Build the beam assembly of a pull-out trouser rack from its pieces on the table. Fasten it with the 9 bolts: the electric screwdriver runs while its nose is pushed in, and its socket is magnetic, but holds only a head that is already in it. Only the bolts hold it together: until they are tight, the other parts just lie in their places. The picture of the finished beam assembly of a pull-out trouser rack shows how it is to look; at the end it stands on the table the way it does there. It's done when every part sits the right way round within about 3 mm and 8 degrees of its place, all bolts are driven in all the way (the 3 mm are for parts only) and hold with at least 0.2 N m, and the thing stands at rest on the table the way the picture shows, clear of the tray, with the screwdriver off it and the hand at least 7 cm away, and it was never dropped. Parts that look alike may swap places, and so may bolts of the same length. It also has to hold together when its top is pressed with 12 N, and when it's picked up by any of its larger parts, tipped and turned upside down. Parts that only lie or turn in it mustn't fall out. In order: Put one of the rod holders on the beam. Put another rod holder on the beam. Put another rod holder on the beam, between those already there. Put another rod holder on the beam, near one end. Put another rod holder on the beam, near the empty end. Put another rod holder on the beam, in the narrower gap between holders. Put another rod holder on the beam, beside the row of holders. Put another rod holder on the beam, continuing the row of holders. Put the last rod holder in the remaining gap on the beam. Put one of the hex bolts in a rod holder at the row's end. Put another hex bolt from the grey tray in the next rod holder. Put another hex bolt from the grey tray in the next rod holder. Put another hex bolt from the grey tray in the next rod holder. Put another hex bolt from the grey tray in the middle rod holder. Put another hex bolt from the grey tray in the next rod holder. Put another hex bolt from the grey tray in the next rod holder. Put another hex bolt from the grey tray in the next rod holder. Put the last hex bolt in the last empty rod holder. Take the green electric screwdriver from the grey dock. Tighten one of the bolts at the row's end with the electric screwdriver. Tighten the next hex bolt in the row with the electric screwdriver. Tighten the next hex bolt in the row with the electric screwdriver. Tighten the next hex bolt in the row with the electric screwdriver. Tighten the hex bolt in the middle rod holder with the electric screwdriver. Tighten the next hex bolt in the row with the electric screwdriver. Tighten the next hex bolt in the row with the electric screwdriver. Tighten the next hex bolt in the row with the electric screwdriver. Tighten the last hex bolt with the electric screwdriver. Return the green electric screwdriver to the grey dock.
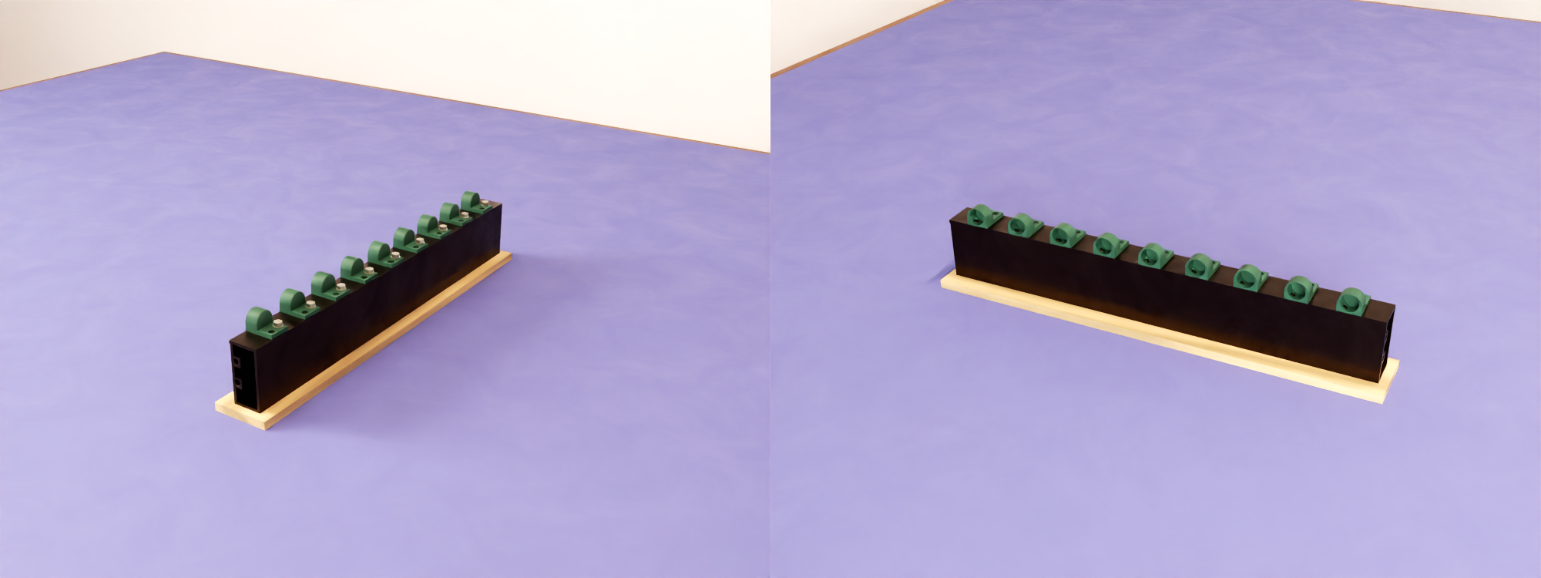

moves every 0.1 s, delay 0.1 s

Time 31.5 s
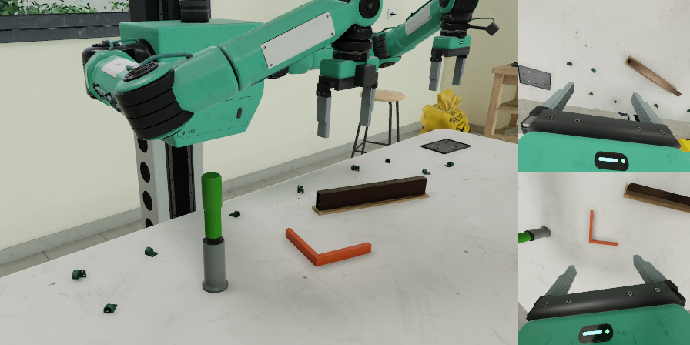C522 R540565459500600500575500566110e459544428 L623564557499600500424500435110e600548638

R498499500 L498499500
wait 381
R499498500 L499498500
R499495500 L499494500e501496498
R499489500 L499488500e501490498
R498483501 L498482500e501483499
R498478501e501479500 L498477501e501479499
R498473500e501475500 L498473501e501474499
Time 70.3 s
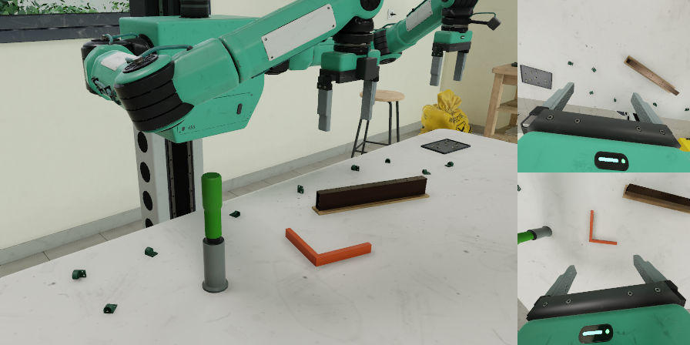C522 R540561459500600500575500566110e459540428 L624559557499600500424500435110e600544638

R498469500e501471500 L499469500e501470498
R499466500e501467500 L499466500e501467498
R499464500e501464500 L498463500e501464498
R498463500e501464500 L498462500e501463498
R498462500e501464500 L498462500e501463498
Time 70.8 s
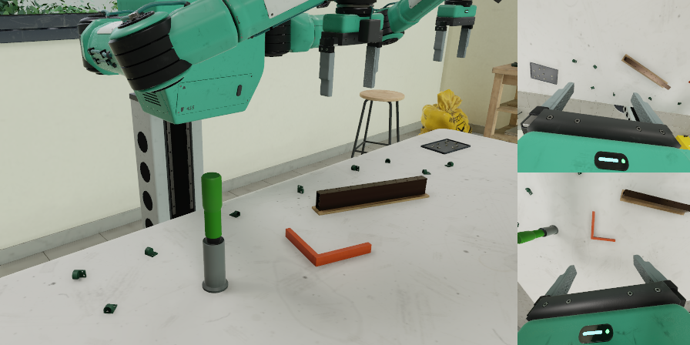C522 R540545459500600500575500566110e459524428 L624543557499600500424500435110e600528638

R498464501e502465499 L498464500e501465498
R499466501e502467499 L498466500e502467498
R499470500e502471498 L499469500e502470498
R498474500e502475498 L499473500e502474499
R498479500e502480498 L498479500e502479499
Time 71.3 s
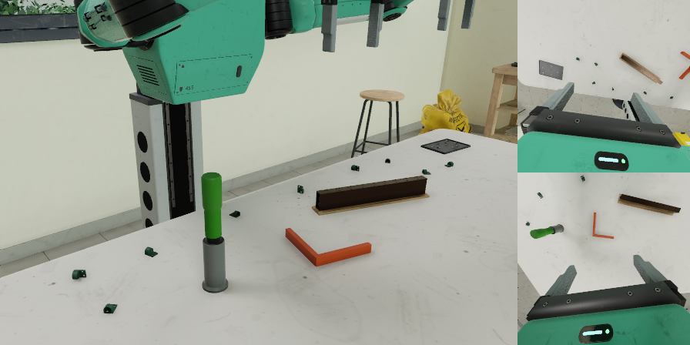C522 R540525459500600500575500566110e459503429 L624524557500600500424500435110e600507638

R498484500 L498484500
R498490500e502492498 L498490500e502491499
hold
hold
hold
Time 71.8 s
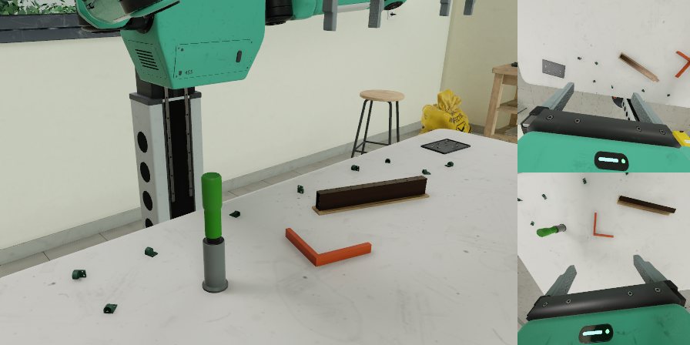C522 R540520459500600500575500566110e459499429 L624518557499600500424500435110e600502638

hold
hold
hold
B499504500
B496513500
B492526500
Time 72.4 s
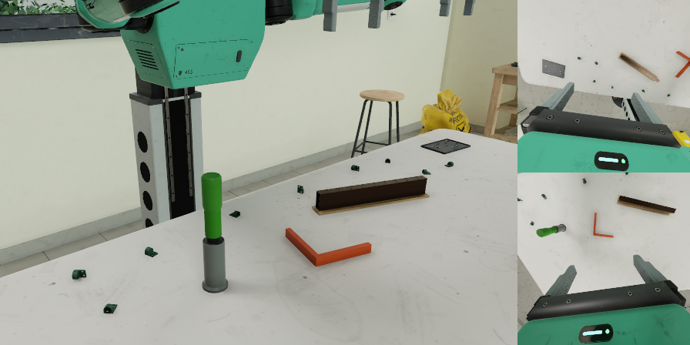C522 R540520459500600500575500566110e459499429 L624518557500600500424500435110e600503639

B488539500
B485550500
B484556500
B483560500
R499500499 B482561500
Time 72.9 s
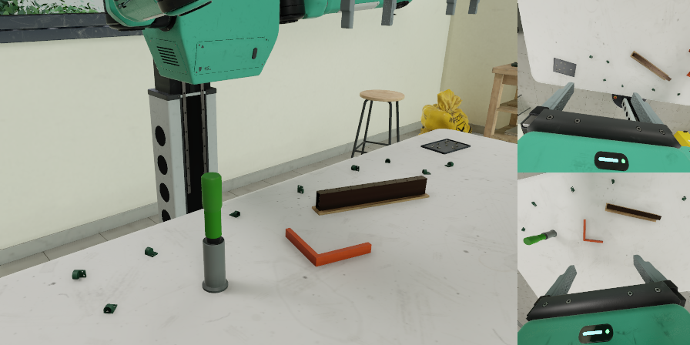C522 R552520478500600500575500566110e471499448 L635518576500600500424500435110e612503657

B483558500
B485551500
B487542500
B490531500
B495518500
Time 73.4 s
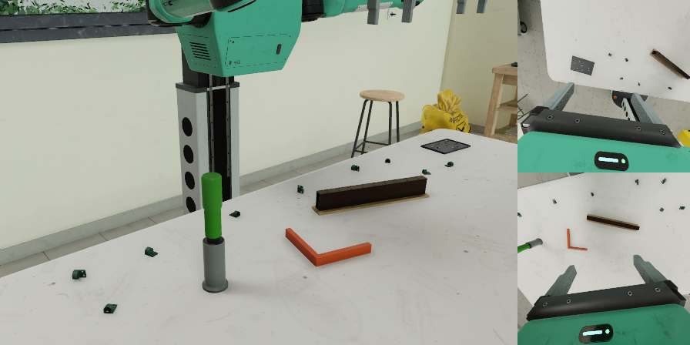C522 R569520503500600500575500566110e486499472 L652519601499600500424499435110e628503681

hold
hold
hold
hold
hold
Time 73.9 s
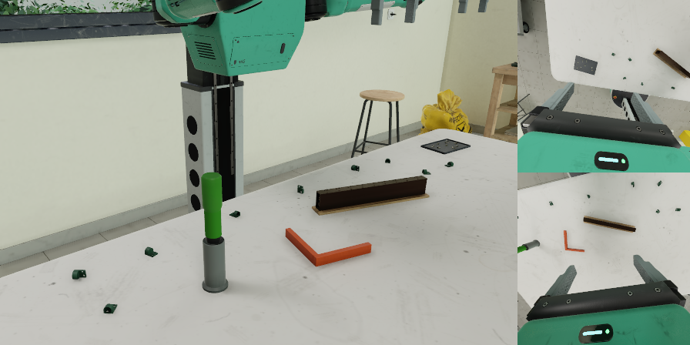C522 R570520505500600501576500565110e489499476 L654518603500600500424500435110e631503685

hold
hold
hold
hold
hold
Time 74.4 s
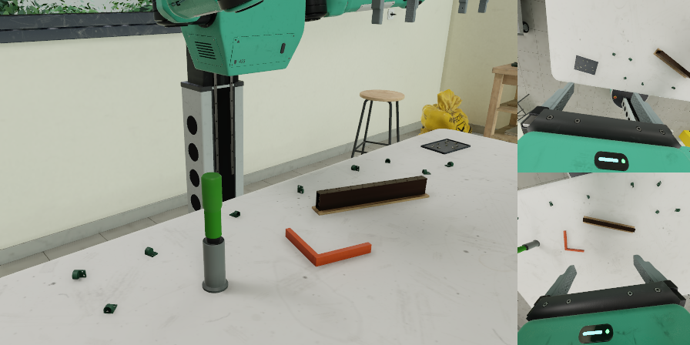C522 R571520506500600500576500566110e489499476 L654518604499600500424500435110e631503686

hold
hold
hold
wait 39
R498500501501500500500
R499501503503500499500
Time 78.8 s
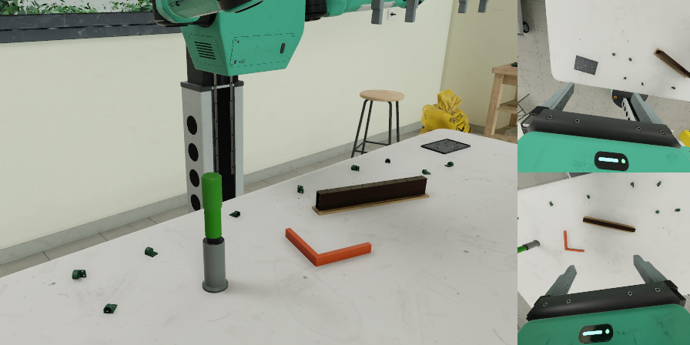C522 R571520506500600500576500566110e489499476 L654518604499600500424500435110e631503686

R500503507505500498500e498503498
R500504510508499497500e495503497 Le501500498
R501505514511499495500e493505496
R501506517514500495500e492509496
R502504520517500494500e491508495
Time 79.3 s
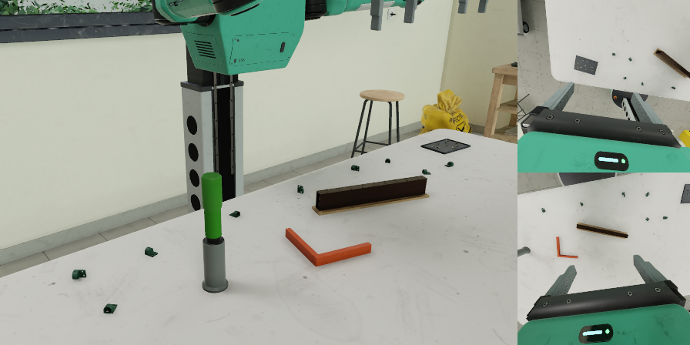C522 R572522510504599512575489566110e487501475 L654519605499600500424500435110e631503686

R502503523519501494500e489511494
R502500525522502493500e488511494
R502497527525504493500e486513494
R503492527528506493500e484515493 Le501500498
R504485526530507492500e482514493
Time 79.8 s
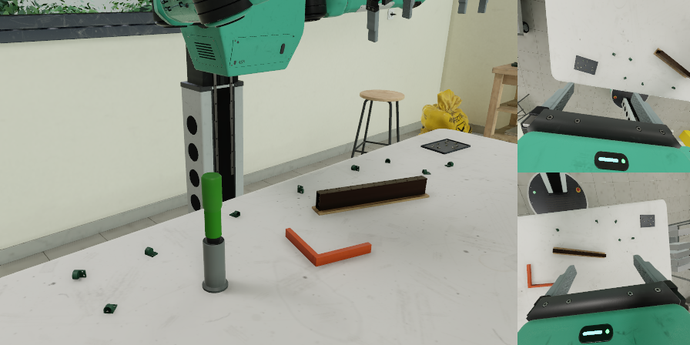C522 R574524523516588546574459554110e480506472 L654519605499600500424500435110e631504685

R503480523532509493500e480515493 Le500496500
R504476519534512494500e478518493
R507471511536515495500e478519494
R509465501538518497500e476516494
R509465490539520499500e474517495 Le500498498
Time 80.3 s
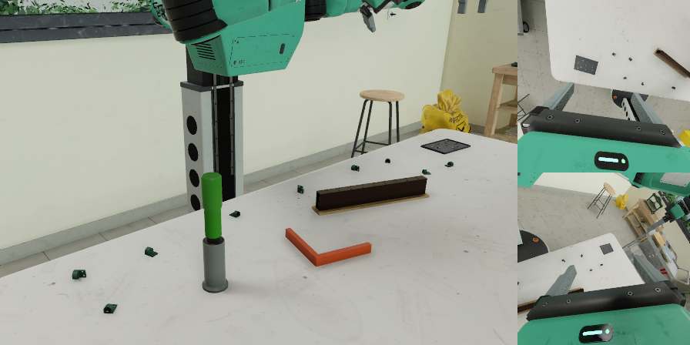C522 R578511533540541582573431499110e467515467 L654518604499600500424500435110e631503685

R510469478539522501500e473519496
R512471466539525503500e472517497 Le501497499
R512481454540527506500e471518498
R511492442540528509500e470518499
R508505433539529513500
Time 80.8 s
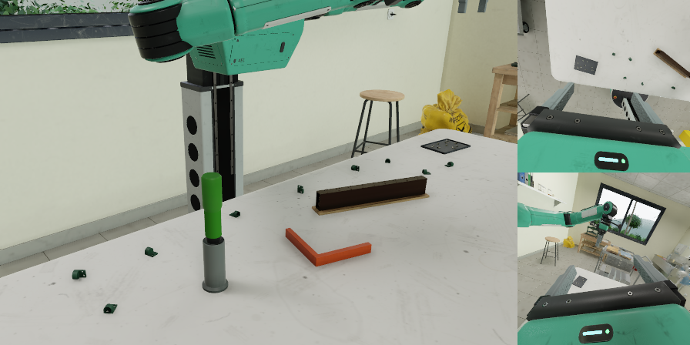C522 R584498517574489566559463428110e451523466 L654519605499600500424500435110e631503686

R503520429538530516500e469516501
R496536428537530518500
R489551430536530522500
R481565434535529525500e470509503
R471574443533528527500
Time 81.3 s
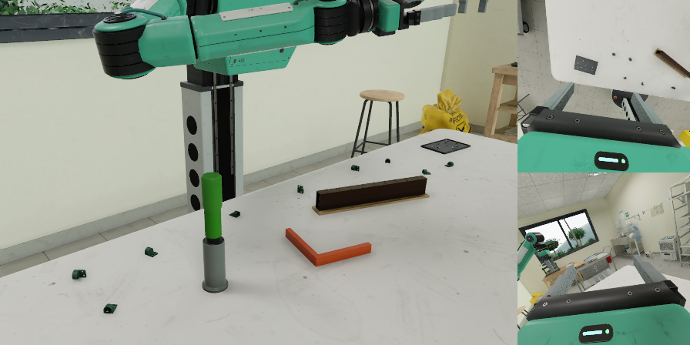C522 R584512484598489514517528405110e438528467 L654518604499600500424500435110e631503686

R462583454531526529500e472509505
R453581463529525530500e474505505
R447578473527522531500e477503505
R444570482525520530500
R441562490523518530500e483497504
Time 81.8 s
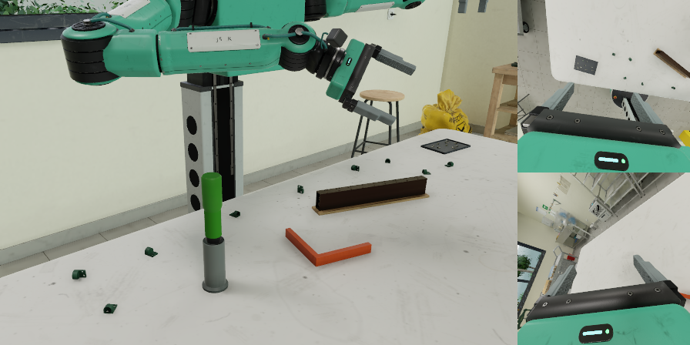C522 R561557460584549476447565445110e420531470 L654518604500600500424500435110e631503685

R439553498521515529500
R439545506521512528500e486498503
R440537512520510526500
R443529516519508525500
R446521519517506523500
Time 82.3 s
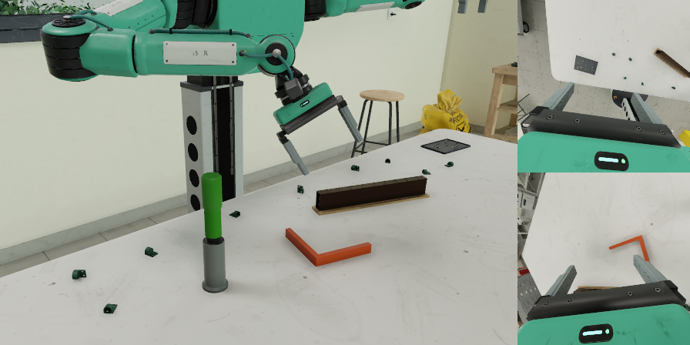C522 R533581461548587485413545481110e413530472 L654519604499600500424500435110e631504685

R451515520516504521500
R456509520515503518500
R462505519513502516500
R467503517511501514500
R473501514509501511500
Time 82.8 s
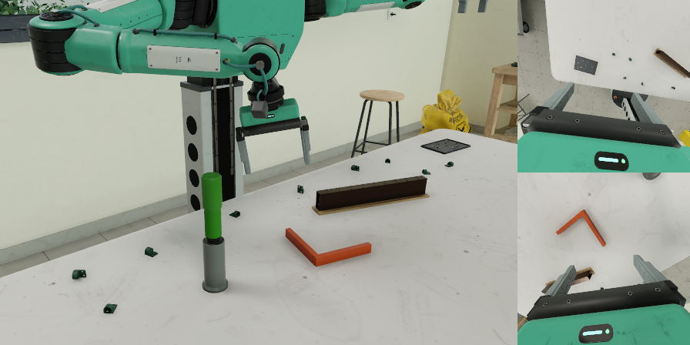C522 R508588471514599509401514497110e407527473 L654518604500600500424500435110e631503685

R479499511508500508500e497503502
R484498508506500506500
R490499505503500504500
hold
R499499501
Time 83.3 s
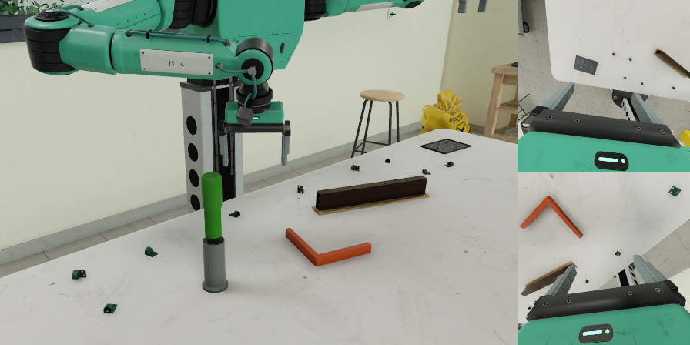C522 R498588476500598521400500499110e405528474 L654518604500600500424500435110e631503685

hold
hold
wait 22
R496499499501500500500
R491499497
R481499491502500500500
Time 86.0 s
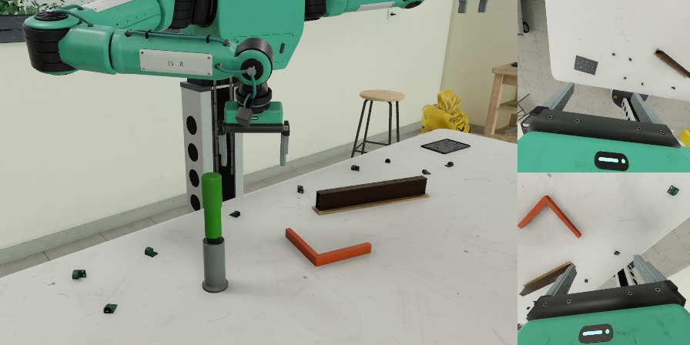C522 R497588476500598522400500499110e405528474 L654518604499600500424500435110e631503685

R470500485503500500500
R461501480504500500460
R456501478505500500460
R454502477505500500460
R454503477505500500460
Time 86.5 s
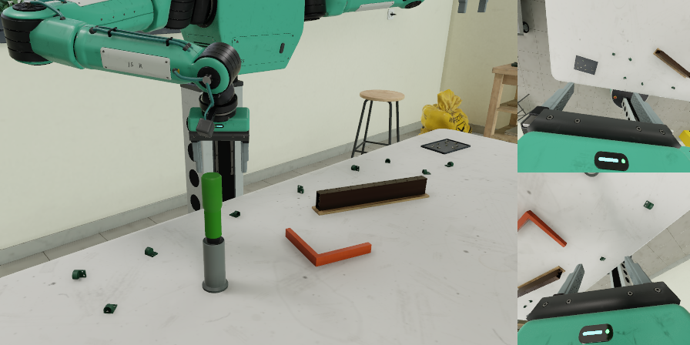C522 R477589466500596529400500499059e390523481 L654518604500600500424500435110e631503685

R455505477505500500460
R455507476505500500500
R456508476505500501500
R456509478505500501500
R457509479504500500500
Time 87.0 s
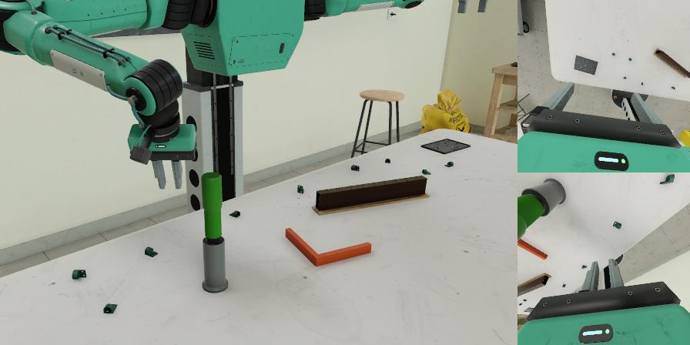C522 R456592454500593538400500499019e383520486 L654518604500600500424500435110e631503685

R458511478504500500500
R458513478504500500500
R457517479504500501500
R457520480504500501500
R460523481504500500500e509507493
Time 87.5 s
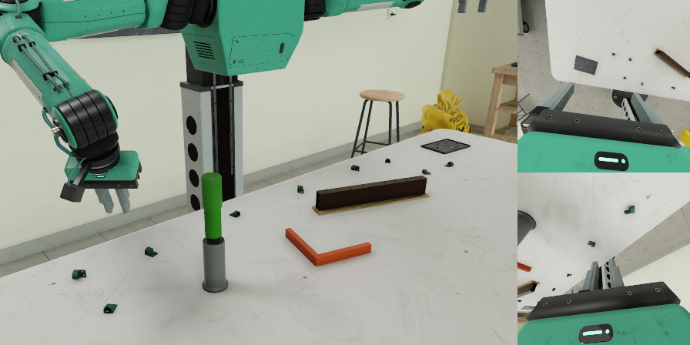C522 R431601442500589546400500499019e380520488 L654518604500600500424500435110e631503685

R464527481504500500500
R469532482503500500500
R475535487502500501500
R482534491501499501500
R489528496
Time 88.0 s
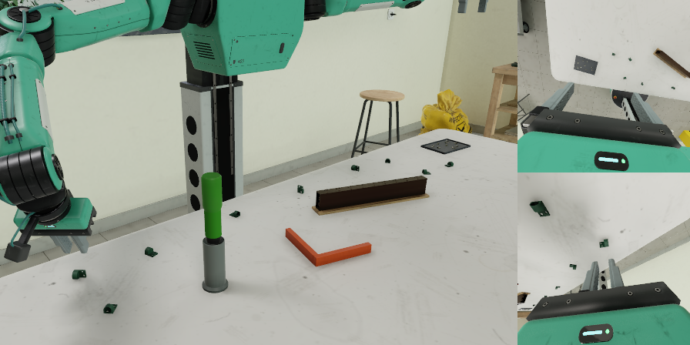C522 R417616434500586551400500499019e386526485 L654518604500600500424500435110e631503685

R496519499500500500500
R499510500
hold
hold
hold
hold
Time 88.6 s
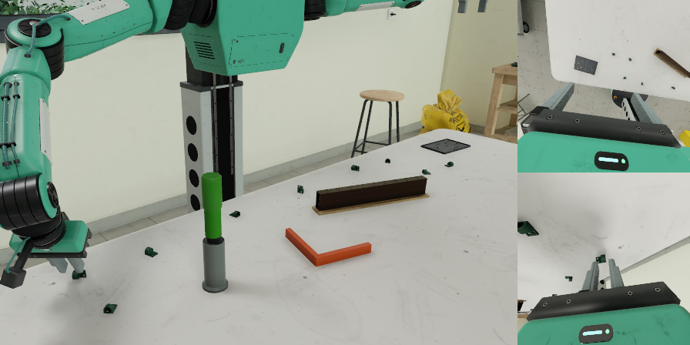C522 R415623433500585552400500499019e391532483 L654518604500600500424500435110e631503685

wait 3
R499501501
R500504502
R500507502500501500500
R500511501
R499511501
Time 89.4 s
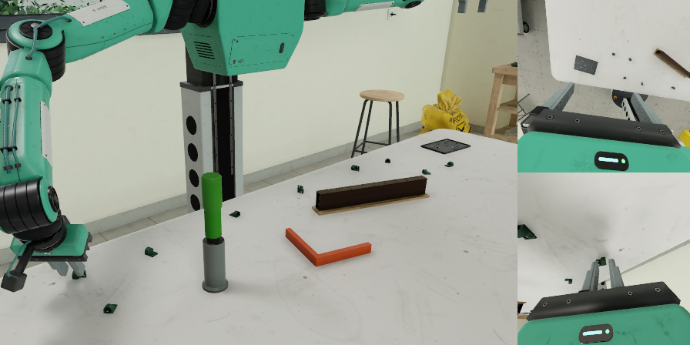C522 R415626433500586552400500500019e391532483 L654518604500600500424500435110e631503685

R500508501
R499503501
hold
hold
R500499501499500500481
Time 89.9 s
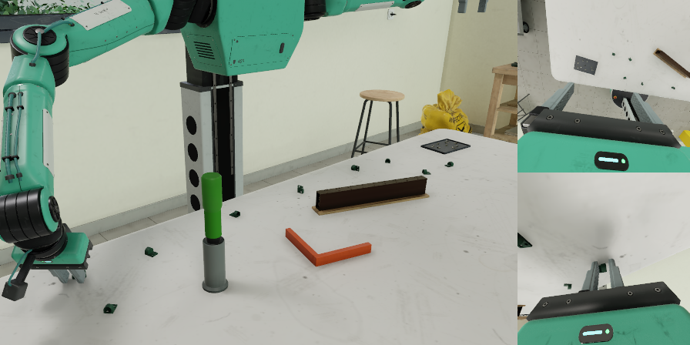C522 R415629433500586552400500500019e393535482 L654518604500600500424500435110e631503685

hold
hold
hold
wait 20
R500496501
R500490501500501500500
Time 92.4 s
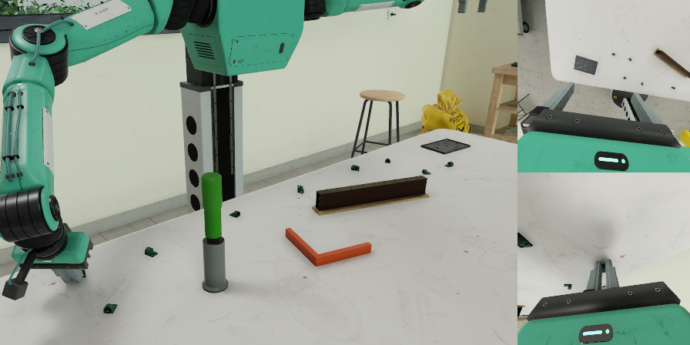C522 R415629433500586551400500500008e393534482 L654518604500600500424500435110e631503685

R505481503498505500500
R514471508495512501500
R525467514491519501500
R534469520489526502500
R539474524489531503500
